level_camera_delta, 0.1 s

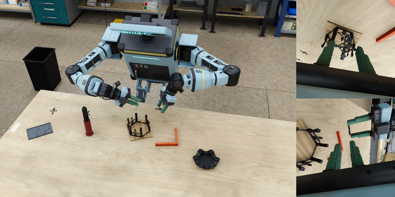R -92 1124 1334, 84 53 10, 52 -85 6, 20. L 43 1179 1344, -43 90 -6, 32 9 -94, 47. Base. Camera 2098, -2 64 77, 100 3 0

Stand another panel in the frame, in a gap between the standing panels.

R499500500500500500500 L452483496493513507495 B500500500
